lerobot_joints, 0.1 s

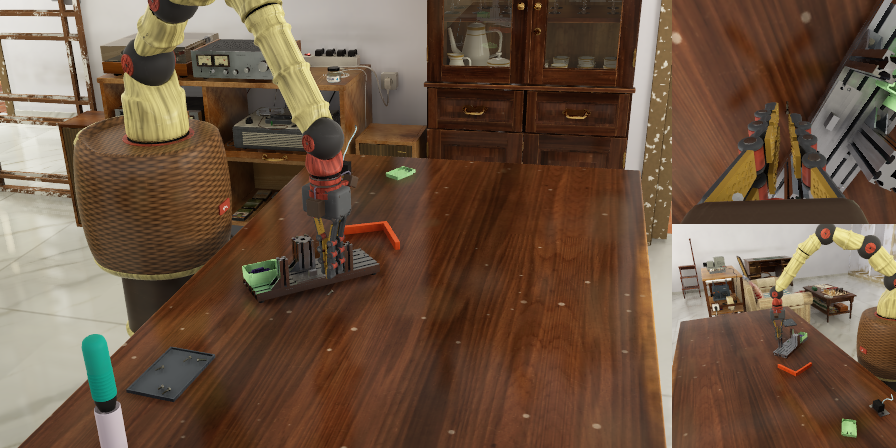R joints 30 43 18 83 0 37 78, 596 -328 67, 0 1 -100, -94 33 0, 10. Torso joints 247. Base. Camera 1089 -1768 809, -29 87 -39, 95 30 -4
{"j1.pos": 30.4, "j2.pos": 43.0, "j3.pos": 17.6, "j4.pos": 82.6, "j5.pos": 0.3, "j6.pos": 36.5, "j7.pos": 78.3, "grip.pos": 7, "t1.pos": 246.7, "forward.pos": 0.0, "left.pos": 0.0, "turn_left.pos": 0.0}

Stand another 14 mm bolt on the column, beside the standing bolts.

{"j1.pos": 30.3, "j2.pos": 43.4, "j3.pos": 17.8, "j4.pos": 82.4, "j5.pos": 0.3, "j6.pos": 36.1, "j7.pos": 78.4, "grip.pos": 7, "t1.pos": 246.7, "forward.pos": 0.0, "left.pos": -0.1, "turn_left.pos": 0.0}
